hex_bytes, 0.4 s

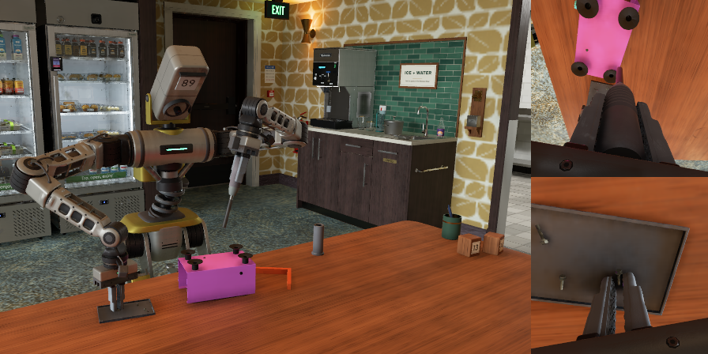R -407 636 1296, 0 100 0, -72 0 -69, 9. L -79 286 1412, -24 96 -17, 42 -6 -91, 32. Base. Camera 1411, 0 20 98, 100 -2 0

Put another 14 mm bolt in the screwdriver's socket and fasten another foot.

8007F980D800800800FA3800800800800800800CC7800800800
